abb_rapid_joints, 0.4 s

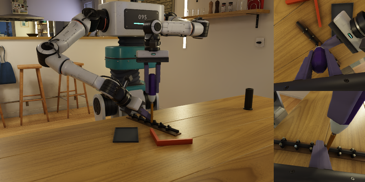R joints 41 52 -74 92 -61 52 -91, 371 -104 38, -13 79 -60, 99 17 0, 0. L joints 81 -6 -89 80 -99 91 61, 394 -108 164, 0 0 -100, -42 -91 0, 31. Torso joints 403. Base. Camera 1261 -707 379, -84 51 -20, 52 86 0
T_ROB_R: MoveAbsJ [41.0,52.3,-74.1,91.5,-60.9,51.9,-91.0], vmax, fine, tool0;
T_ROB_R: g_MoveTo 0.0;
T_ROB_L: MoveAbsJ [81.5,-5.9,-88.7,80.2,-98.9,90.7,61.3], vmax, fine, tool0;
T_ROB_L: g_MoveTo 31.3;
Set_torso [402.8];
Set_base [0.0,0.0,0.0];

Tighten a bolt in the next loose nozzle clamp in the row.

T_ROB_R: MoveAbsJ [41.0,52.0,-74.6,91.1,-61.8,51.7,-90.6], vmax, fine, tool0;
T_ROB_R: g_MoveTo 0.2;
T_ROB_L: MoveAbsJ [81.1,-5.9,-89.1,80.1,-99.2,90.2,60.7], vmax, fine, tool0;
T_ROB_L: g_MoveTo 0.0;
